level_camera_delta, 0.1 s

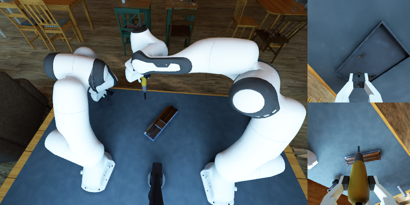R -61 550 577, 0 100 0, 79 0 61, 34. L -418 863 703, 2 100 0, -38 0 -92, 2. Camera 904, 0 81 59, 100 0 0

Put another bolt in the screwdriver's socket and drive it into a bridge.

R500499500500500500466 L527474489498497486499
